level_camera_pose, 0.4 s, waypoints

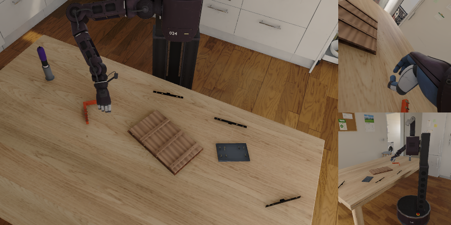R -226 1136 891, 4 99 -15, 27 -16 -95, 2, tips 15 29 91, 15 50 91, 5 37 63, -8 34 55, -18 32 50. Base. Camera 1208, 4 79 62, 100 -6 0
R443784473504599485527484405002t500500500i500500500m500500500r500500500l500500500 B500500500

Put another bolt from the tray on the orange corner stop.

Rl501500499 B532616498
